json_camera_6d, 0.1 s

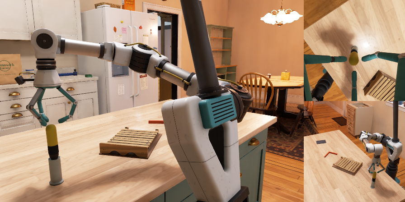R -343 97 799, 0 98 17, 22 -17 96, 47, tips 0 -30 168, 26 15 168, -26 15 168. Base. Camera 446, -1 -98 -20
{"arm": {"position": [-0.343, 0.097, 0.799], "rotation": [-0.975, -0.039, 0.219, 0.222, -0.169, 0.960], "gripper": 0.047, "thumb": [0.000, -0.030, 0.168], "index": [0.026, 0.015, 0.168], "middle": [-0.026, 0.015, 0.168]}, "base": [0.000, 0.000, 0.000]}

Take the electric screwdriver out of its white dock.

{"arm": {"position": [-0.343, 0.136, 0.805], "rotation": [-0.975, -0.041, 0.217, 0.221, -0.163, 0.962], "gripper": 0.047, "thumb": [0.000, -0.030, 0.168], "index": [0.026, 0.015, 0.168], "middle": [-0.026, 0.015, 0.168]}, "base": [0.000, 0.000, 0.000]}
